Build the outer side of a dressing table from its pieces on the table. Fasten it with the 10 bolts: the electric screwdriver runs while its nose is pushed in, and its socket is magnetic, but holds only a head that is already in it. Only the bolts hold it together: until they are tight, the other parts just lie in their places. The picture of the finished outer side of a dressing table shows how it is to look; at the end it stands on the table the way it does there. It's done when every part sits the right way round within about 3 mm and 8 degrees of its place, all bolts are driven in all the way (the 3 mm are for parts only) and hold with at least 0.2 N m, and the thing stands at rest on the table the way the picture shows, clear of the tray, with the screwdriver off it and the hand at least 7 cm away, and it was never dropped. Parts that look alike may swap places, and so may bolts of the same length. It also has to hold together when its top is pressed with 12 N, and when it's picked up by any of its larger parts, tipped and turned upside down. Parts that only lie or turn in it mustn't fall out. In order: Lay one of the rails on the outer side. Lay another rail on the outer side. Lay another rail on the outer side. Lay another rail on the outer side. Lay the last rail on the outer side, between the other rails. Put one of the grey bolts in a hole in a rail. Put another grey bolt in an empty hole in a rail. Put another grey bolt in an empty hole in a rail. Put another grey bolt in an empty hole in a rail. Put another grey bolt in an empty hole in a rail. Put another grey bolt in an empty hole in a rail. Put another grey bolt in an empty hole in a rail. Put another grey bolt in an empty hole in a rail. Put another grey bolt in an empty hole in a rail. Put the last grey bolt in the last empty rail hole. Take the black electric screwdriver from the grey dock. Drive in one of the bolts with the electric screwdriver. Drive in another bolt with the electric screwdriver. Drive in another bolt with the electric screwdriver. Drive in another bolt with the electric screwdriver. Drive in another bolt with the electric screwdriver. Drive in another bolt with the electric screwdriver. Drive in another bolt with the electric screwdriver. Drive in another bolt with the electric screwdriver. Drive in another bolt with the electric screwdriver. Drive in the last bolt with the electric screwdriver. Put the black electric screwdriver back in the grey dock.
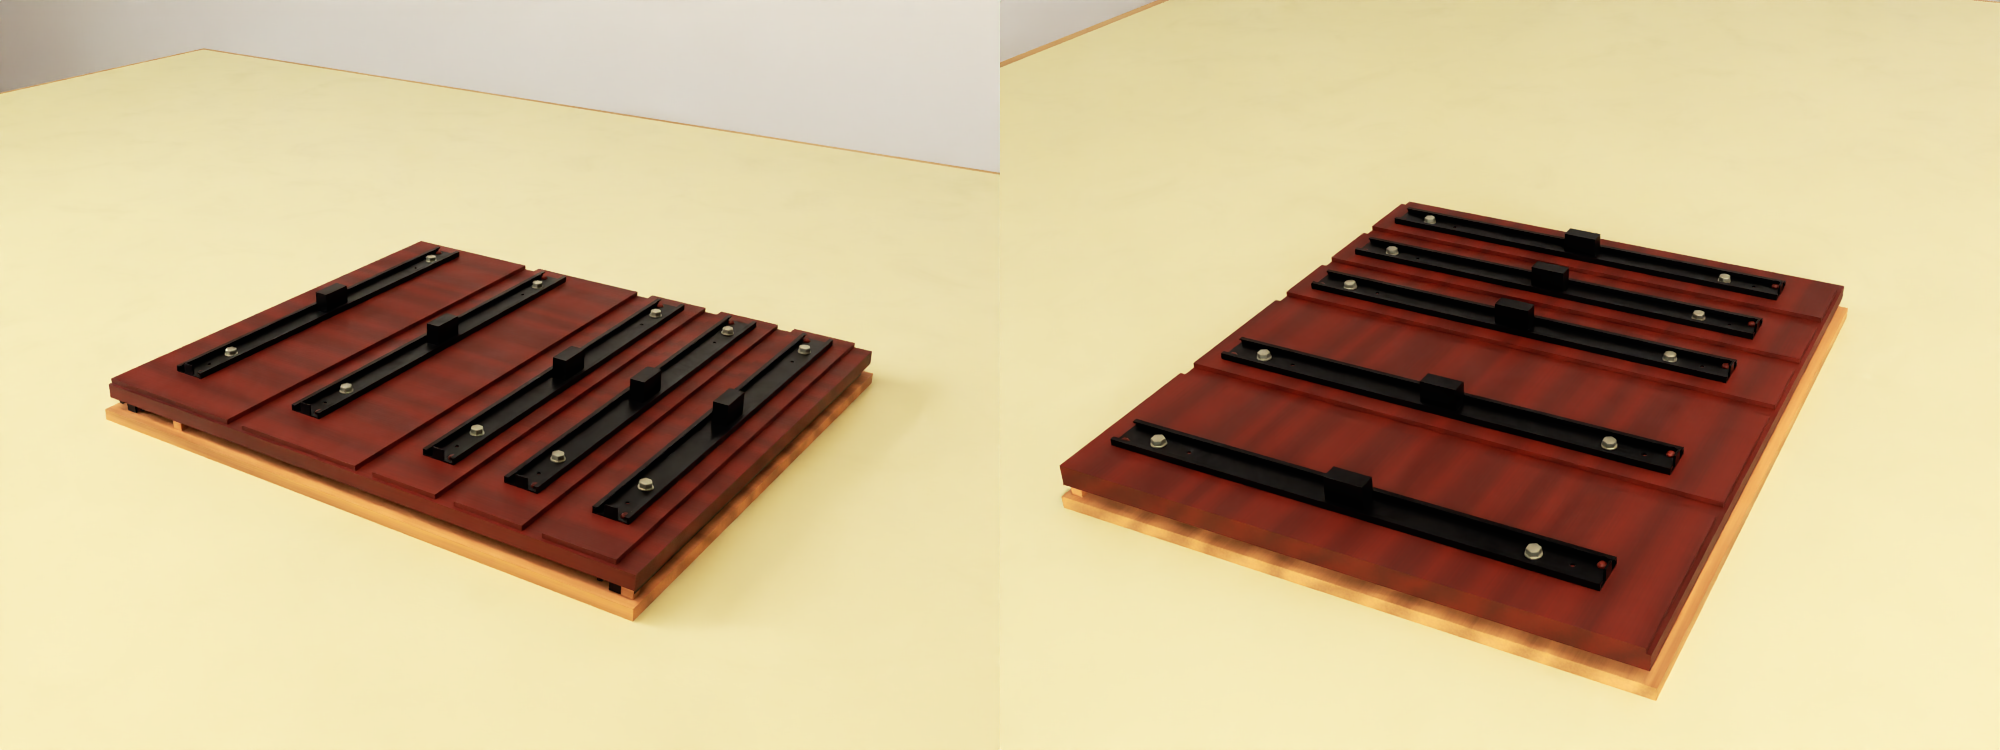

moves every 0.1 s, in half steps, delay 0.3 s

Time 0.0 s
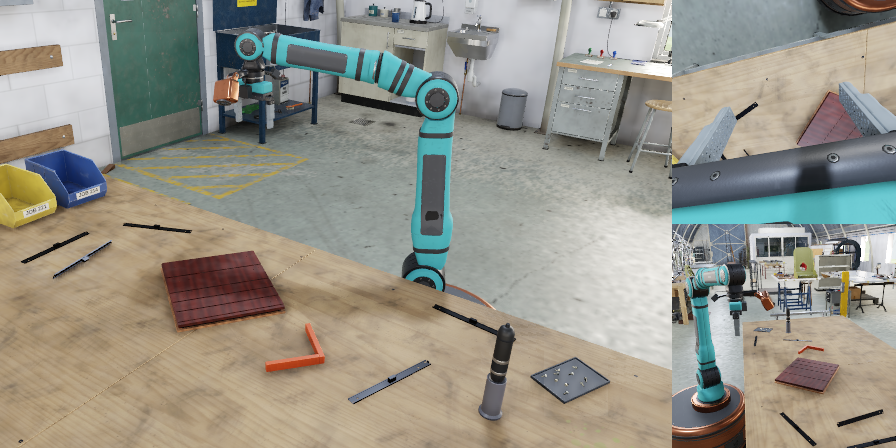C525 R447630696502600500584498446110

R503498501
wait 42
E498505
E492525
E483556
E472592
E463621
E458638
E458639
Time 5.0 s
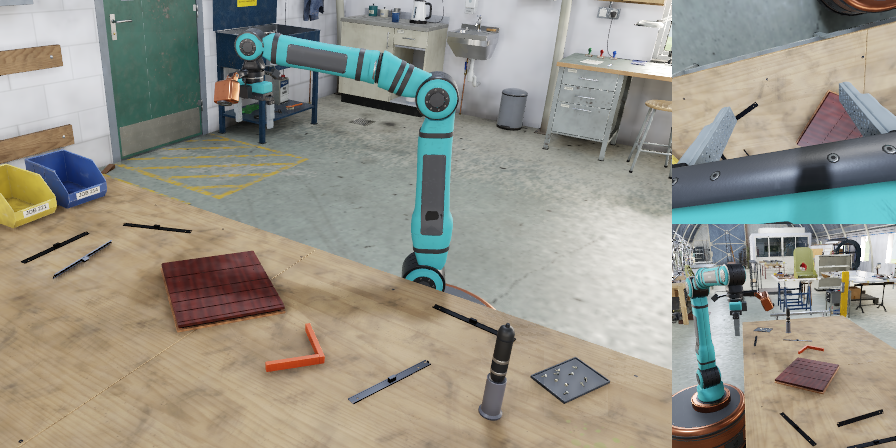C525 R447630696502600500584498446110

E462624
E471595
E482558
hold
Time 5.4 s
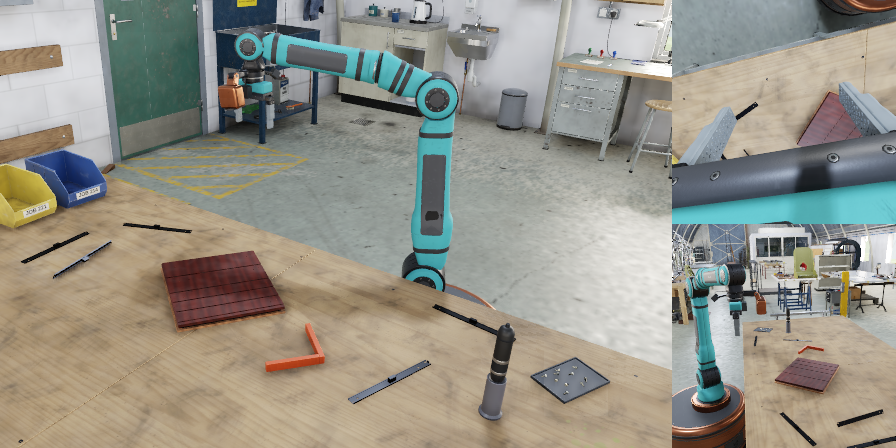C525 R447630696502600500584498446110

hold
hold
hold
hold
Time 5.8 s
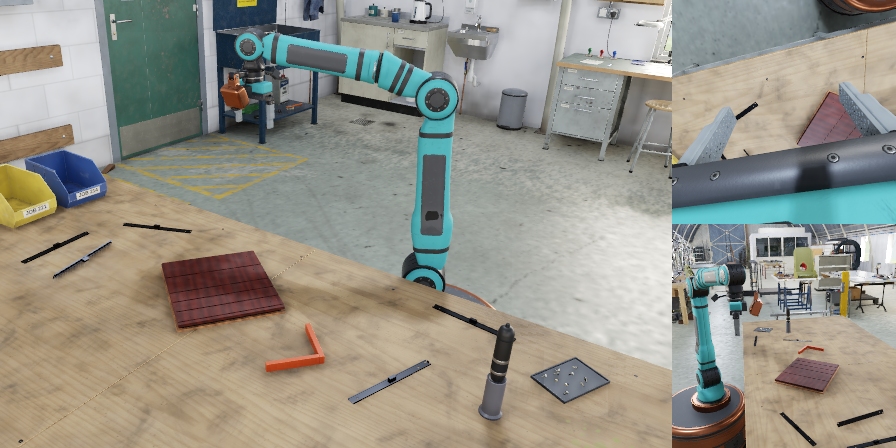C525 R447630696502600500584498446110

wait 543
R503496493
R501496471
R498496444
R495494415
R496494393
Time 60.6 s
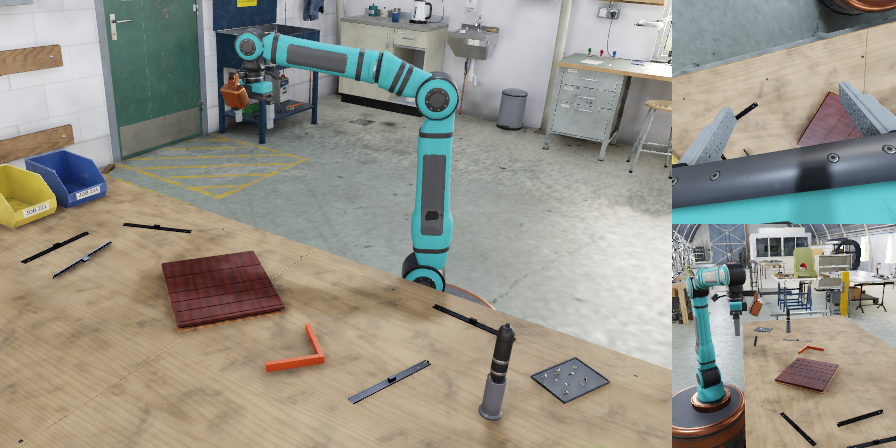C525 R446629695502600500584498446110

R496492379
R495494373
R491498371
R488500370
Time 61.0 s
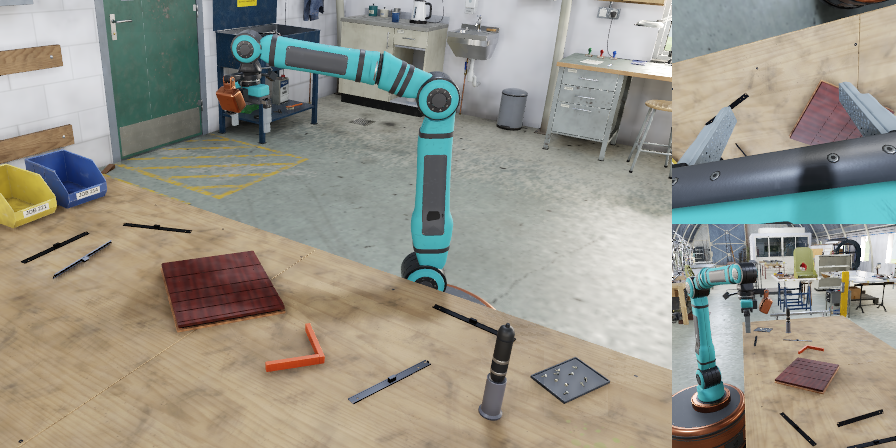C525 R445629681502600501584499446110

R490502369
R490500373
R493500388
R494500409
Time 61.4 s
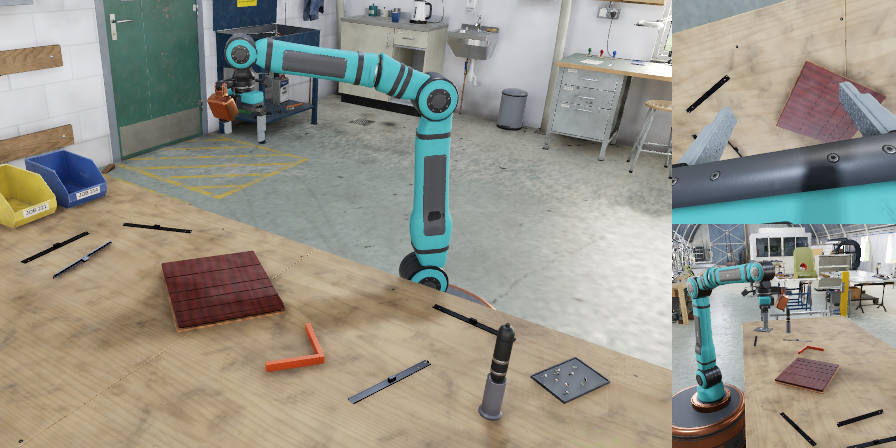C525 R443629659502600501584499446110

R496498434
R497498454
R499496469
R501498480
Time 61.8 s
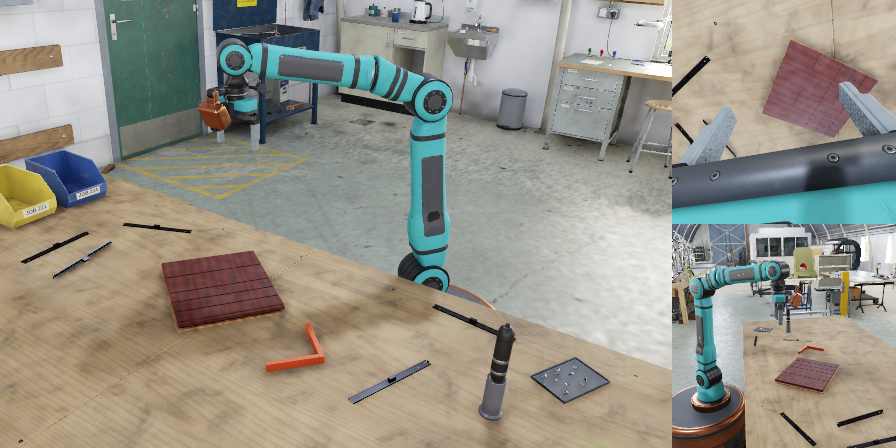C525 R442629641502600501584499446110

hold
R501500494
hold
R502498499
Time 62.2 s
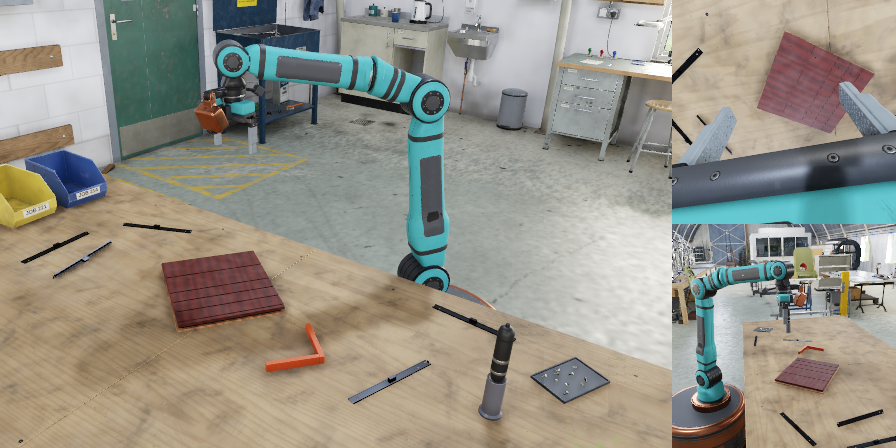C525 R441629635502600501584499446110

hold
hold
hold
hold
hold
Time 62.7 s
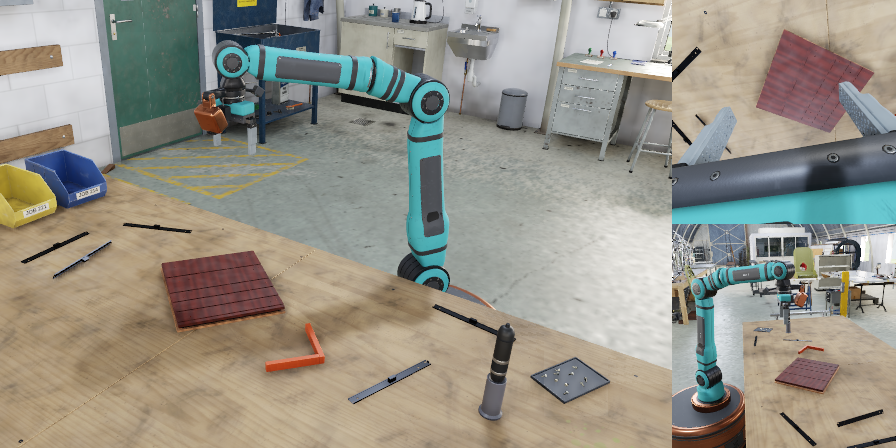C525 R441629635502600501584499446110

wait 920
E505497
E525487
E557470
E592452
E619438
E632431
E628433
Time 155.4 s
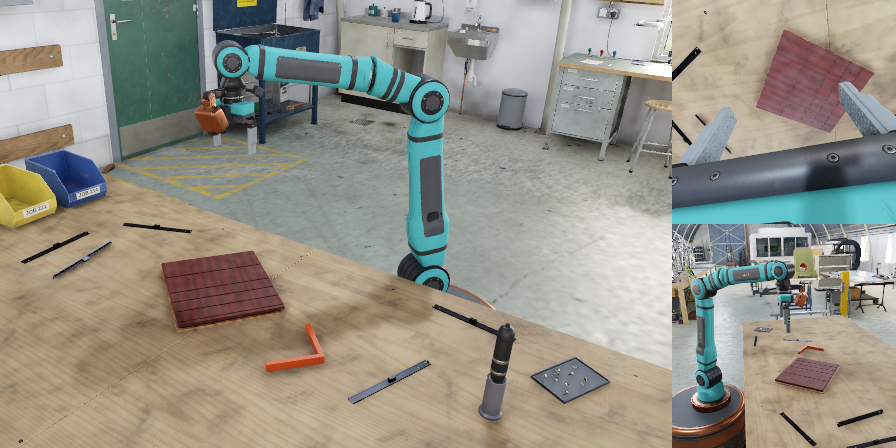C525 R441629635502600501584499446110

E608444
E573462
hold
hold
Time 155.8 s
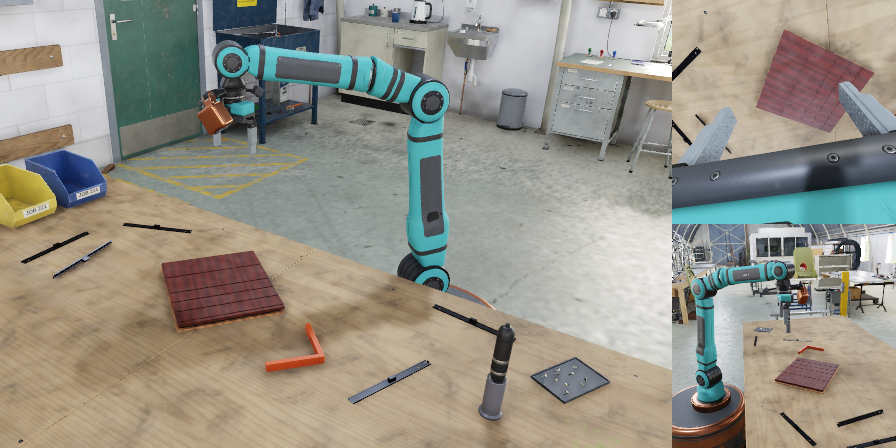C525 R441629635502600501584499446110

hold
hold
hold
hold
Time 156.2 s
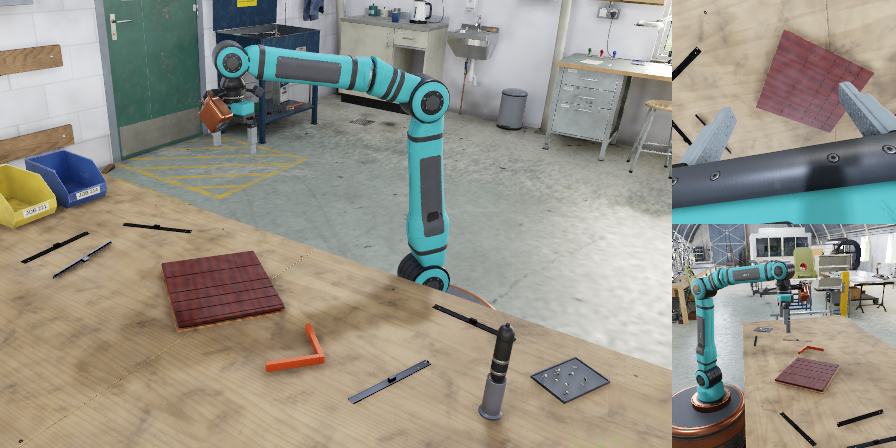C525 R441629635502600501584499446110

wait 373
E494500
E475500
E447500
E414500
E384500
E359500
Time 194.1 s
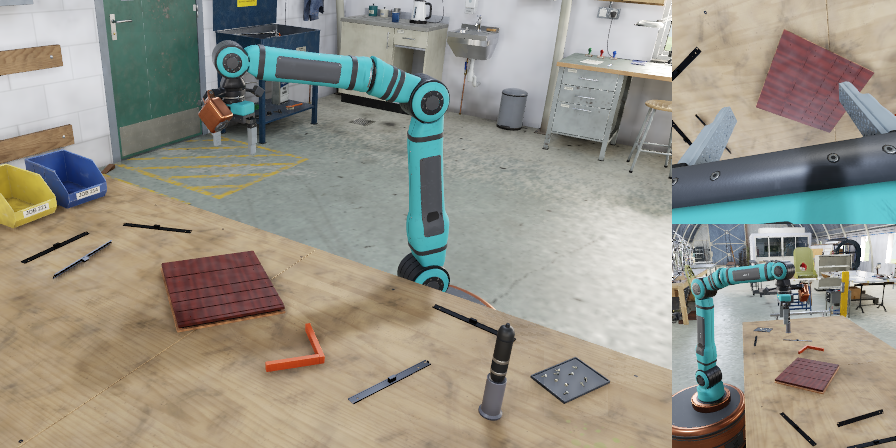C525 R441629635502600501584499446110

E342500
E334500
E336500
E348500
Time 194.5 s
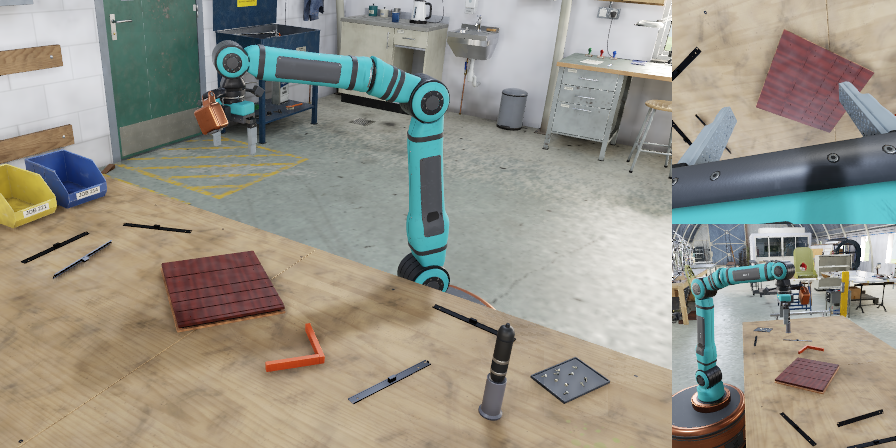C525 R441629635502600501584499446110

E368500
E396500
E430500
hold
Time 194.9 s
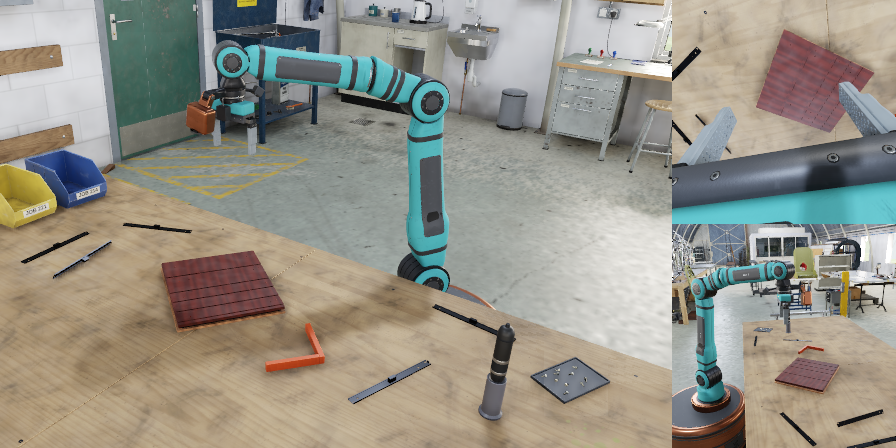C525 R441629635502600501584499446110

hold
hold
hold
hold
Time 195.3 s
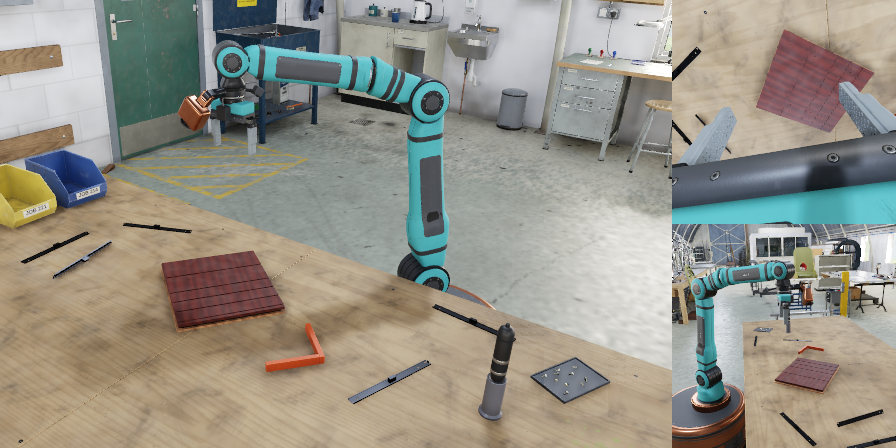C525 R441629635502600501584499446110

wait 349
E508504
E532515
E566530
E598544
E616552
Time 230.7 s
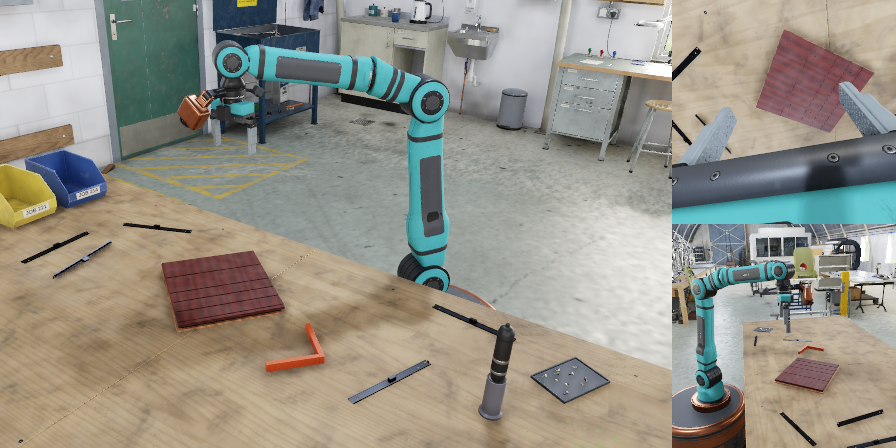C525 R441629635502600501584499446110

E615551
E594542
E559526
hold
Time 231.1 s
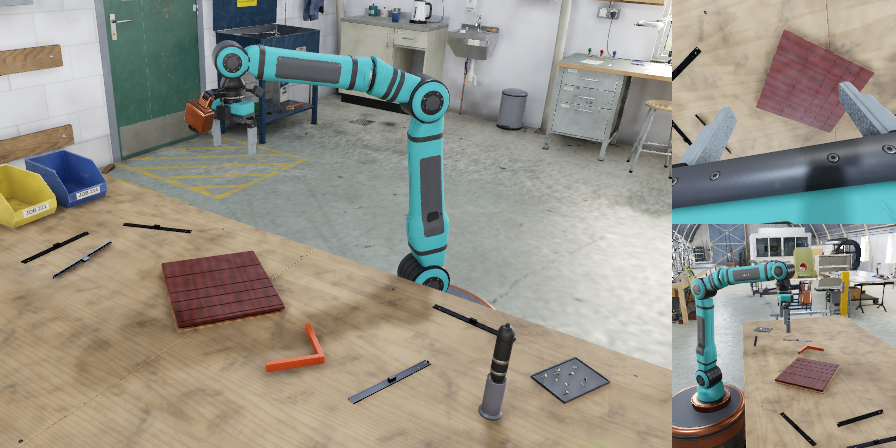C525 R441629635502600501584499446110

hold
hold
hold
hold
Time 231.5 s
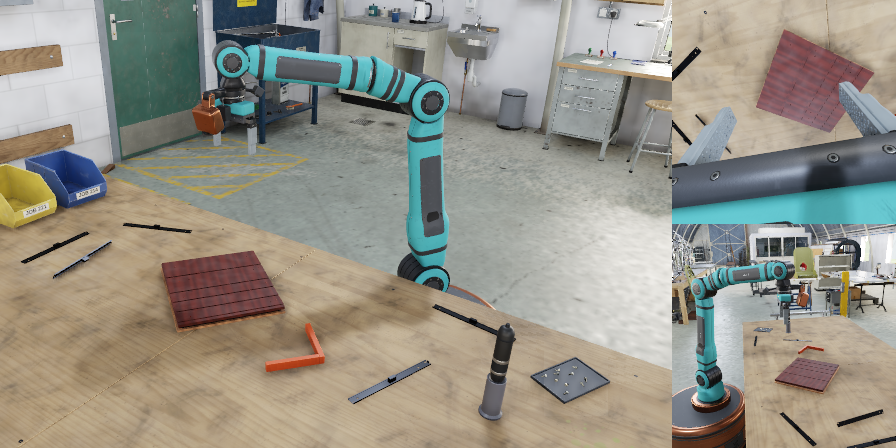C525 R441629635502600501584499446110

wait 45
B500499500
B500492500
B500479500
B500463500
B500450499
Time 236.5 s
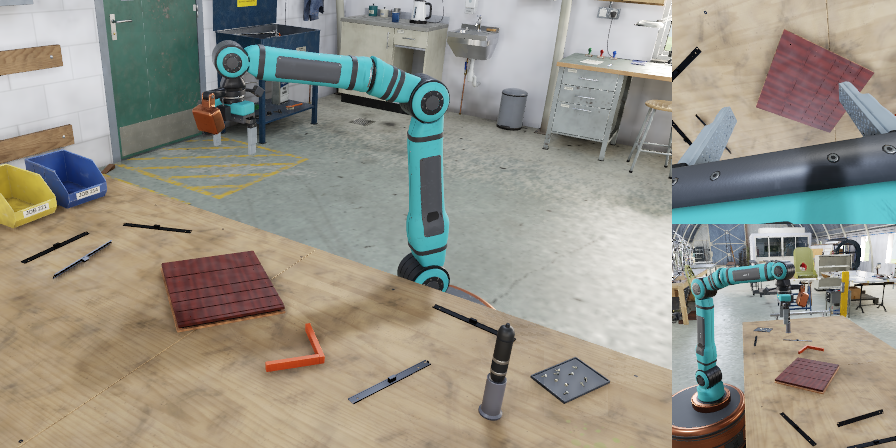C525 R440629635502600501584499446110

B500442499
B500439499
B500441499
B500447499
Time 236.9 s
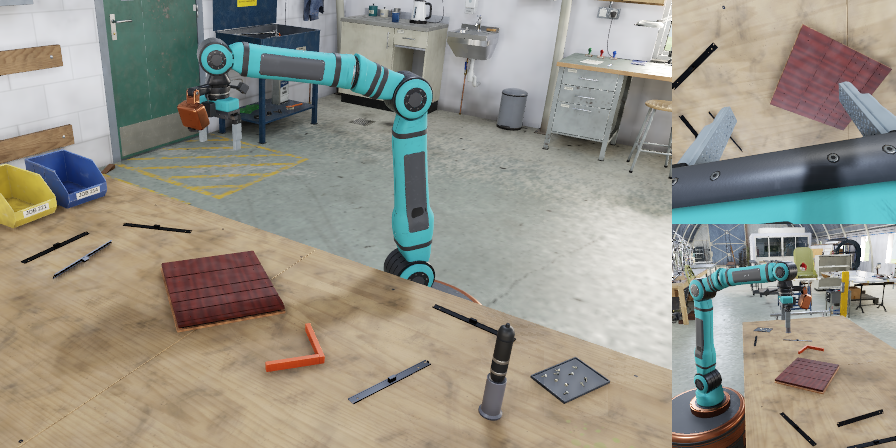C525 R427629644502600501584499446110

B500457500
B500471500
hold
hold
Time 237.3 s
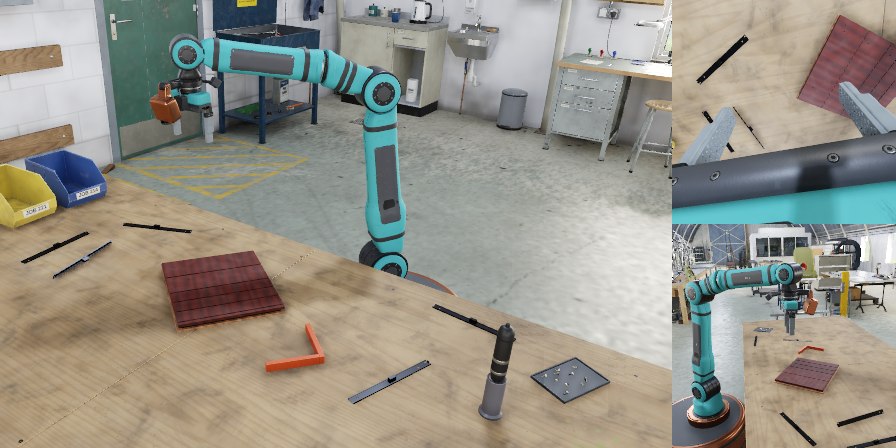C525 R407630657502600501584499446110

hold
hold
hold
hold
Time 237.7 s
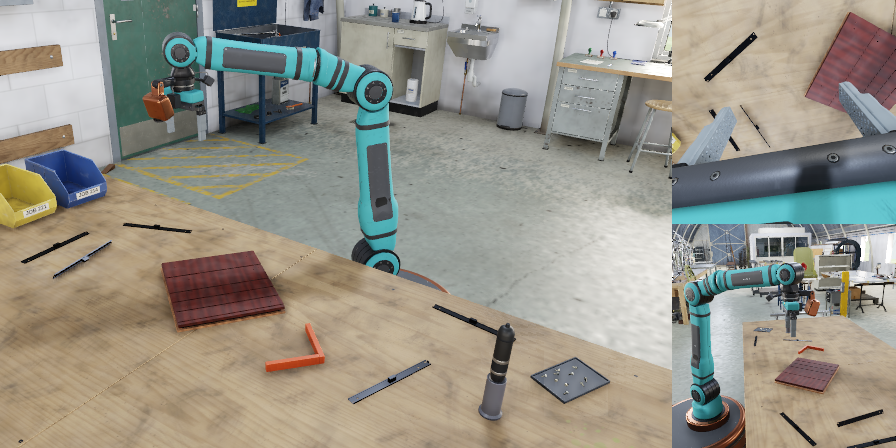C525 R404629659502600501584499446110

hold
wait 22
R503480501
R503458501500500500491
R490466511500512500500
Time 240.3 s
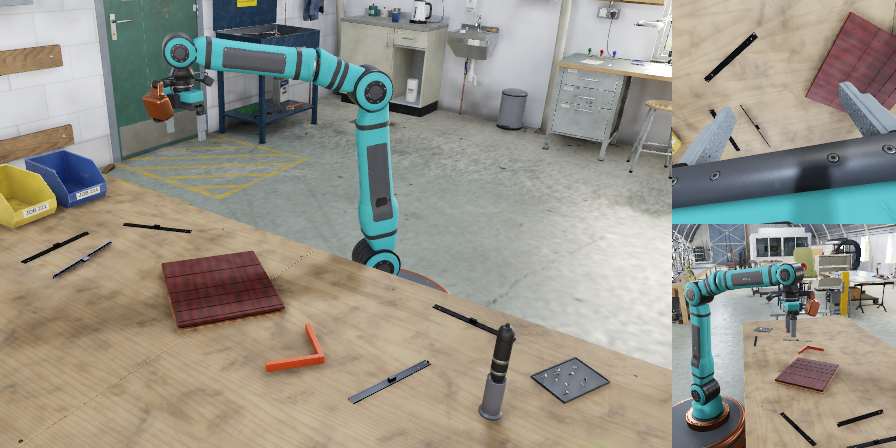C525 R403629659502600501584499446110

R472502523498528501482
R457556536498544501500
R449592542498550501492
R451610544500552500500
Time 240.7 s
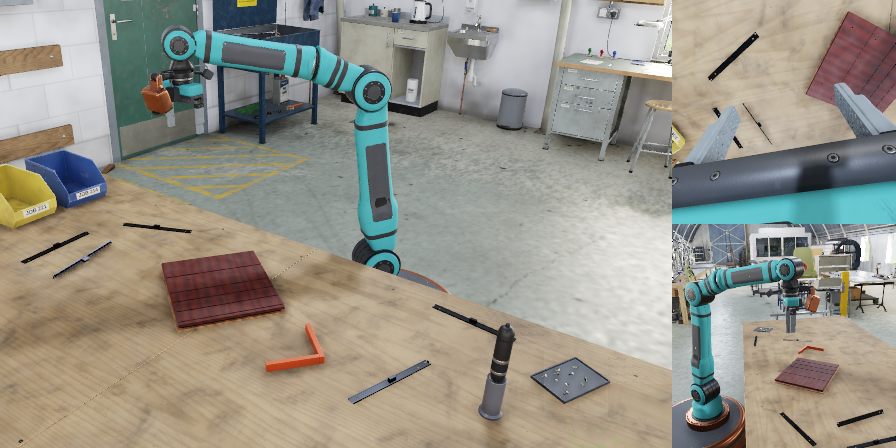C525 R402625660502600501582499443093

R452616542500552500491
R449618540502552501500
R447618538500550503492
R448616538501550503500
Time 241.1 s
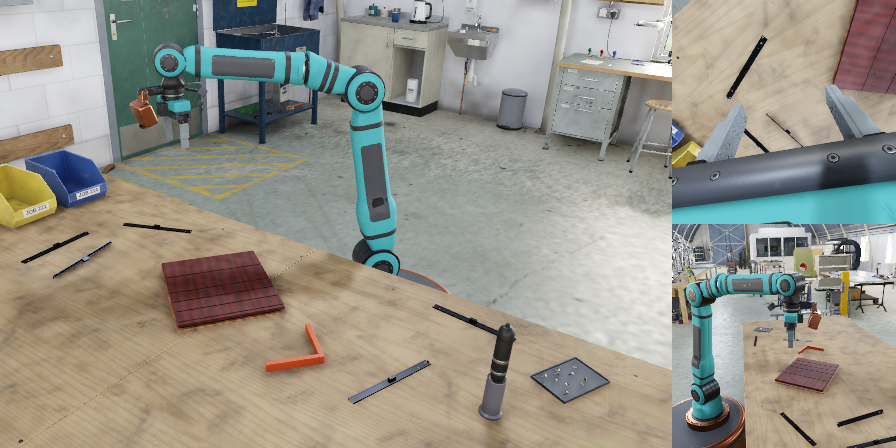C525 R394640667502600500563499422076

R454614537499550502491
R455616537499550502500
R454618539499550502492
R454620539499550502500
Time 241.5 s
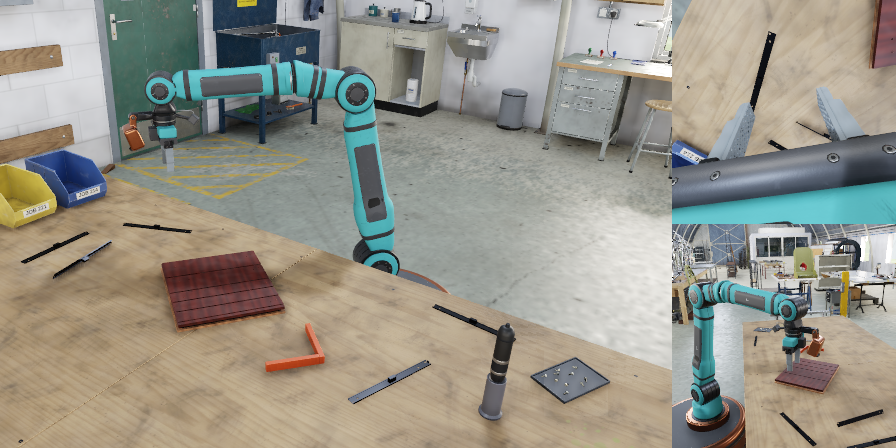C525 R385658672501600500540499408067

R452622538500550502494
R458616533500544502500
R463602531502538502500
R475580523502526502500
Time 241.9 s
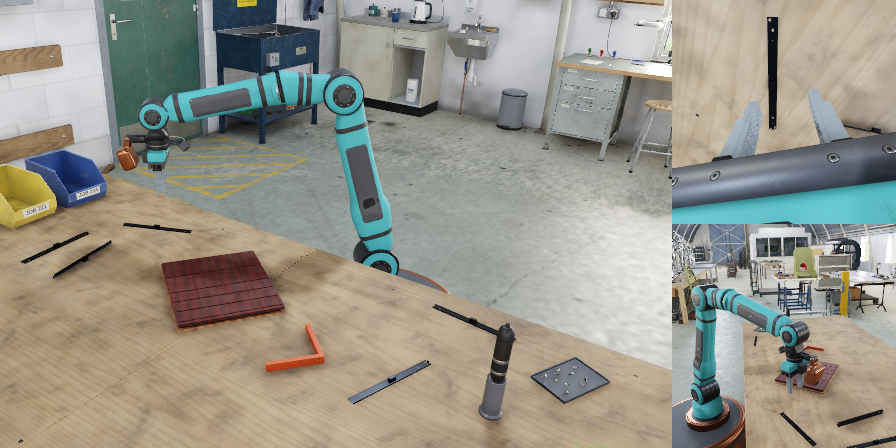C525 R377679679501600499511499401050

R487558513500516502500
R497538504
R500524500
R502514500
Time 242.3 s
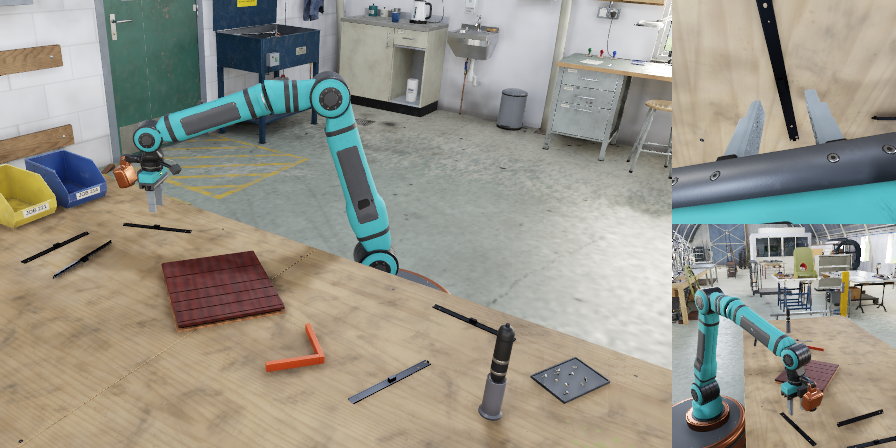C525 R370697684500600500487500401044

R502508500
hold
hold
hold
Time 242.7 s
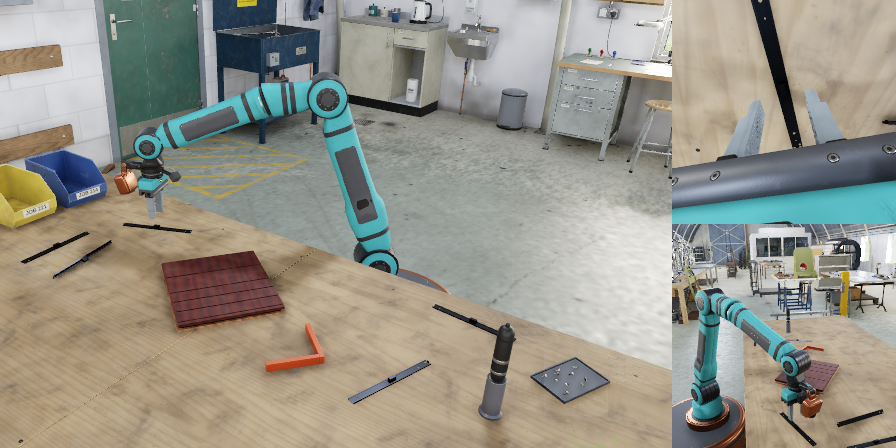C525 R369703684500600500485500401044

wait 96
R502502502500500500487
R503516504
R501530506500500500489
R499540506
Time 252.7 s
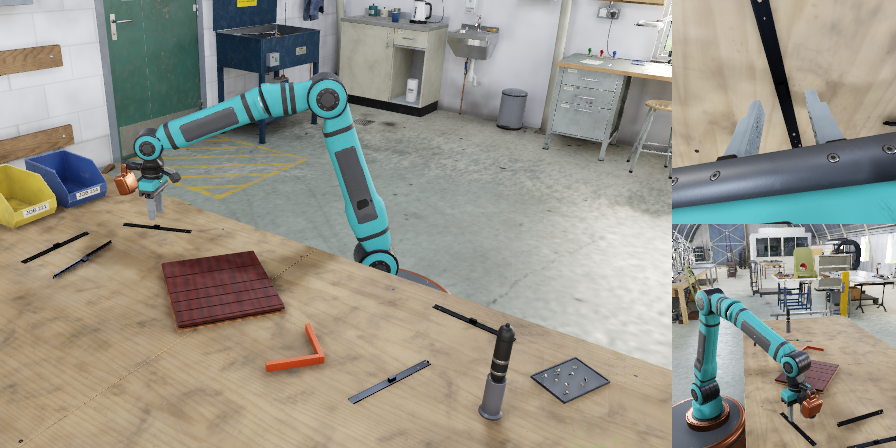C525 R369704684500600500485500401043

R499540506
R501536504
R502528502
hold
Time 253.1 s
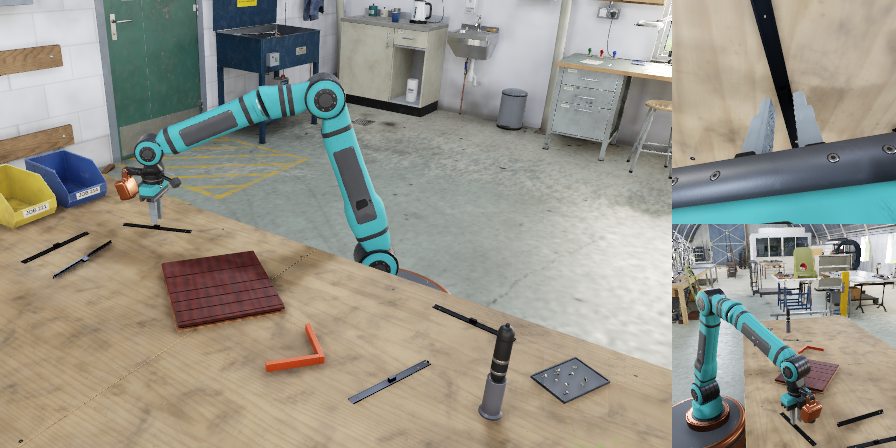C525 R369709685500600500485500401021

R502504500502500500503
hold
R502496502500500500476
hold
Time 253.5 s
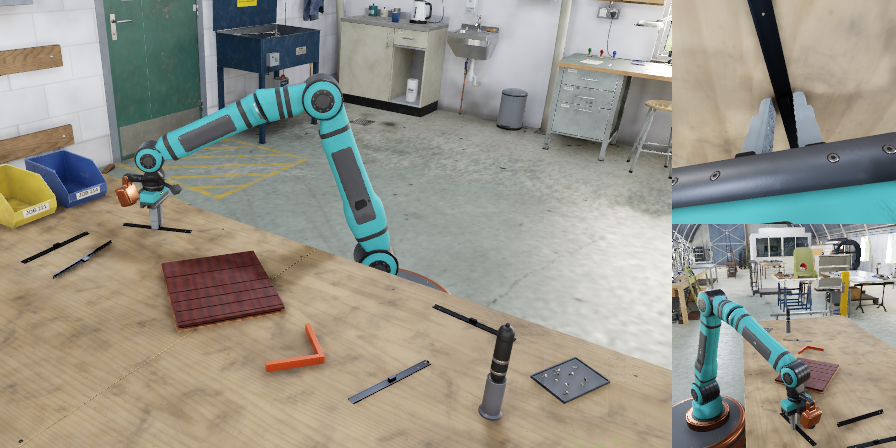C525 R369714685500600500485500401021

hold
hold
hold
hold
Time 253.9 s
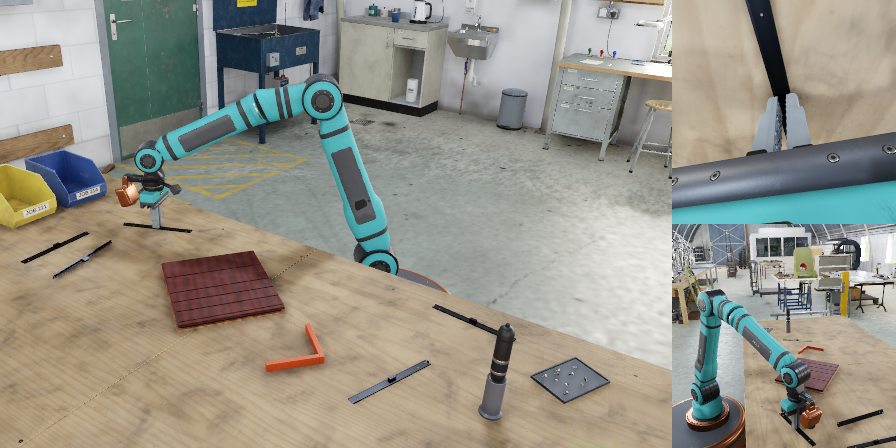C525 R369714686500600500485500401007

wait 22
R502486500
R502464498
R507436491
R515410481500496500500
R537410464500492500500
R562426444500486500500
R585452428500482500500
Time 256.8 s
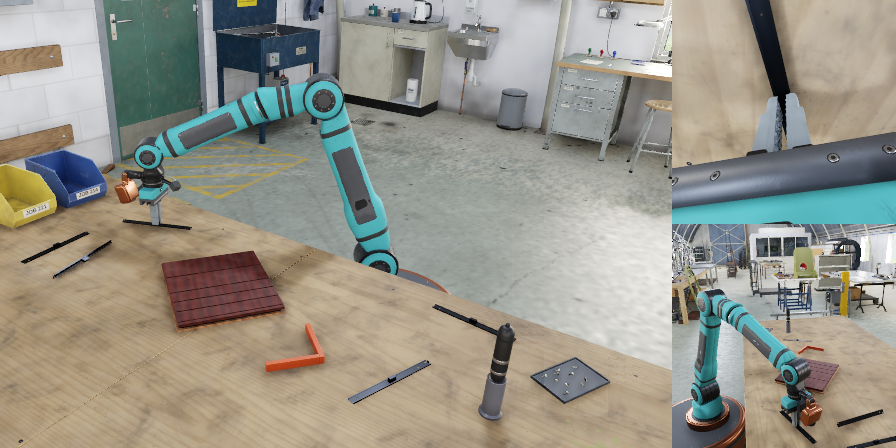C525 R369710685500600500485500401007

R597468418500478500500
R599478413500478500500
R597486411500478500500
R596492410500478498500
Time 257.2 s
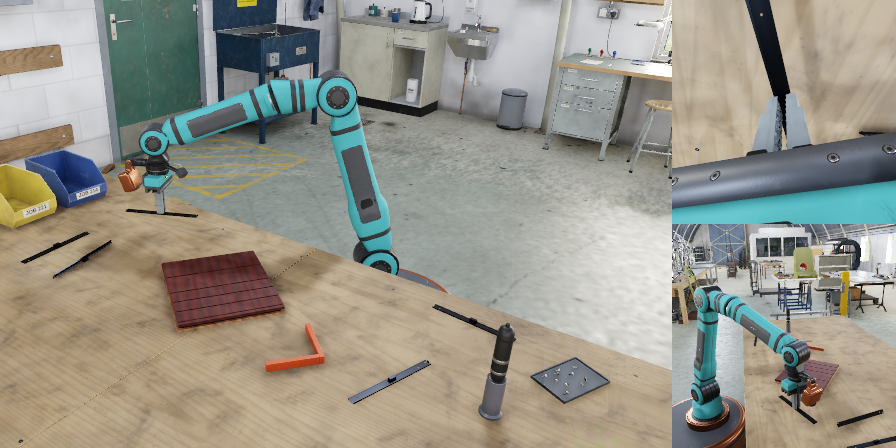C525 R376698679500600500490500401007

R597498411500476498500
R596500412498476500500
R598498408498476500500
R598494407498478500500
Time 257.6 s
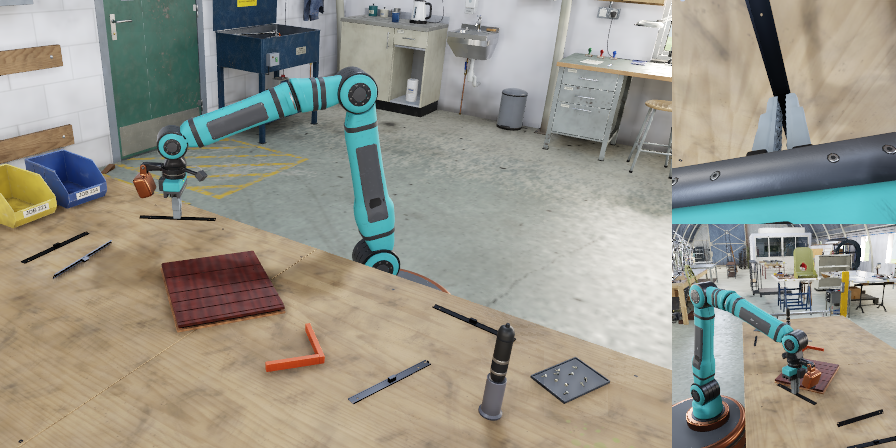C525 R394694662500600501505501400007

R597494408500478500500
R596498410500478500500
R596500409500478500500
R590508416499478498500
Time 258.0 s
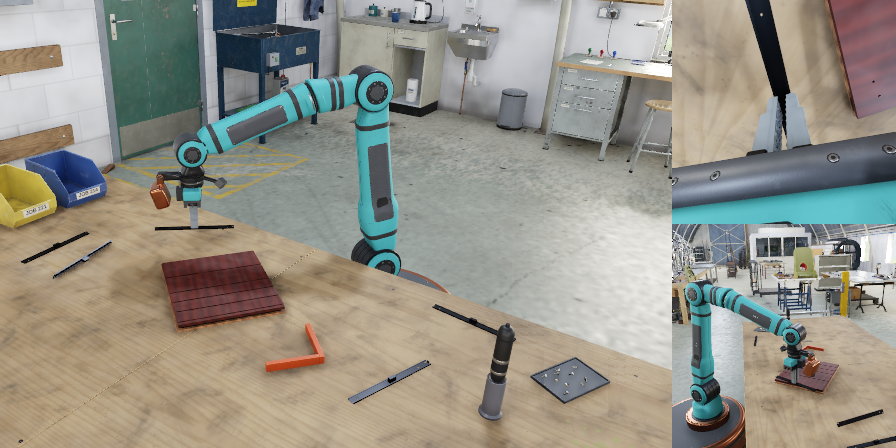C525 R410695647500600501518501402007

R578516425498482499500
R557526447498486499500
R532532471
R514530490
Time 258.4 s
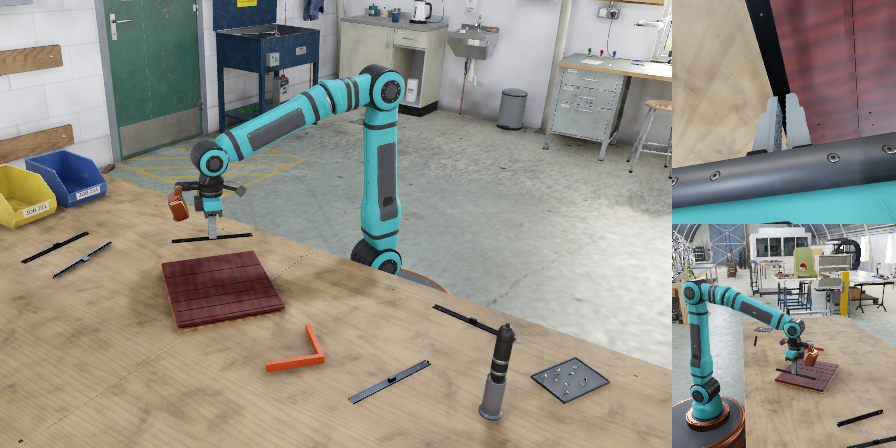C525 R425695632499600502531502405007

R504526500
R504516500
R504512500
hold
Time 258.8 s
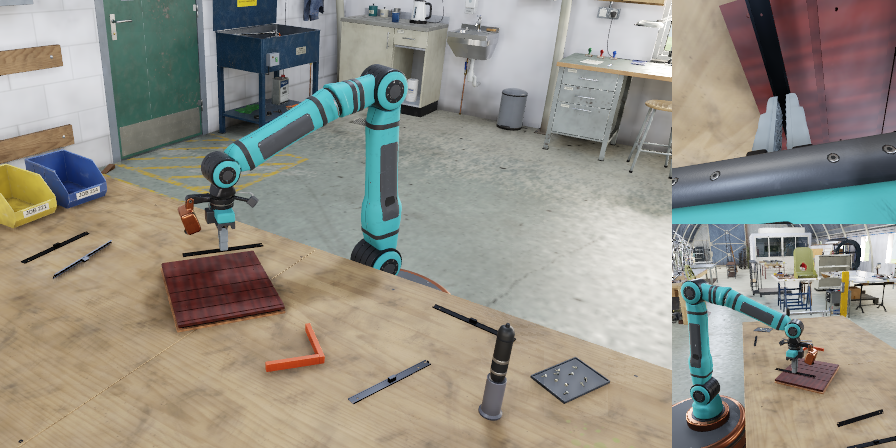C525 R433700625499600501537501407007

hold
hold
R502498501
hold
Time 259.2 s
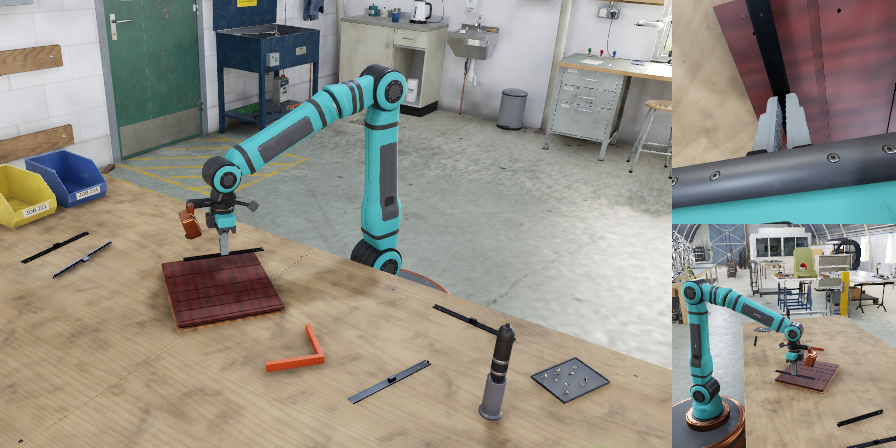C525 R433703625499600501537501407007

hold
hold
hold
hold
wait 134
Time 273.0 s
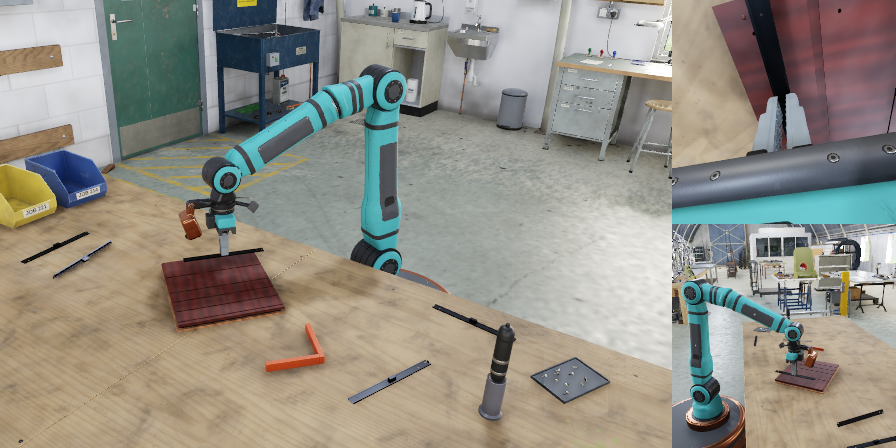C525 R433703625499600501537501407007

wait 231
R495500502
R481502503
R470506505
R465508506
R469512507
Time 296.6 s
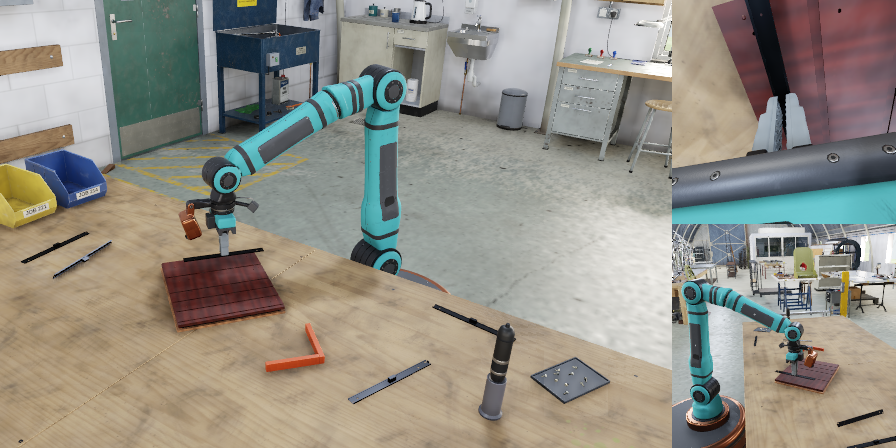C525 R433703625499600501537501407007

R476518507500500500500
R485516505
R495510502
hold
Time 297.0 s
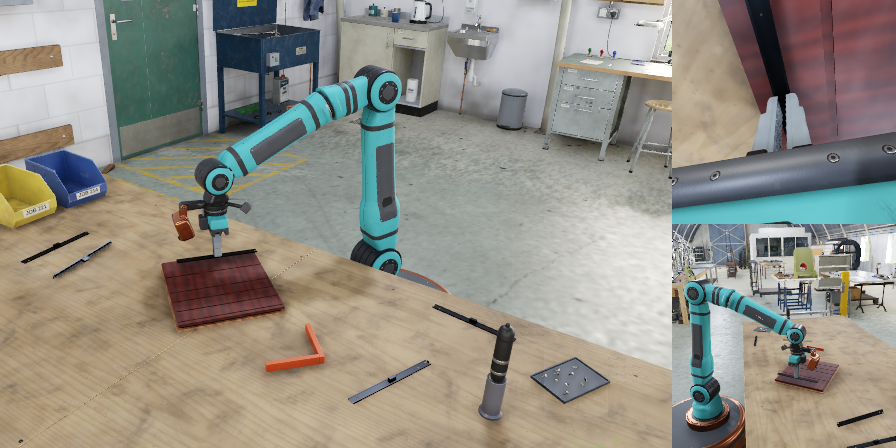C525 R427705626500600501537501407007

R504498501
hold
hold
hold
